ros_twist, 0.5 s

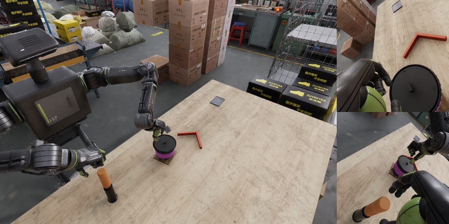R 458 -66 279, -2 -1 -100, -17 99 -1, 51, tips 15 17 125, 23 83 126, 6 82 125, -10 40 63, -21 39 57. L 468 286 164, 0 -1 -100, 28 -96 1, 16, tips 18 -25 106, 17 -68 108, 6 -43 74, -10 -41 66, -21 -39 59. Base. Camera 940 -180 884, -51 58 -64, 76 65 -1

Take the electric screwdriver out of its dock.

right_twist: {linear: {x: 0.006, y: 0.012, z: -0.012}, angular: {x: 0.01, y: -0.02, z: -0.34}}
right_gripper: {position: 0.060}
right_thumb: {thumb_x: 0.000, thumb_y: 0.002, thumb_z: 0.000}
right_index: {index_x: 0.000, index_y: 0.000, index_z: 0.000}
right_middle: {middle_x: 0.000, middle_y: 0.000, middle_z: 0.000}
right_ring: {ring_x: 0.000, ring_y: 0.000, ring_z: 0.002}
right_little: {little_x: 0.000, little_y: 0.000, little_z: 0.003}
left_twist: {linear: {x: 0.000, y: 0.000, z: 0.000}, angular: {x: 0.00, y: 0.00, z: 0.00}}
left_gripper: {position: 0.016}
left_thumb: {thumb_x: 0.000, thumb_y: 0.000, thumb_z: 0.000}
left_index: {index_x: 0.000, index_y: 0.000, index_z: 0.000}
left_middle: {middle_x: 0.000, middle_y: 0.000, middle_z: 0.000}
left_ring: {ring_x: 0.000, ring_y: 0.000, ring_z: 0.000}
left_little: {little_x: 0.000, little_y: 0.000, little_z: 0.000}
cmd_vel: {linear: {x: 0.000, y: 0.000}, angular: {z: 0.000}}
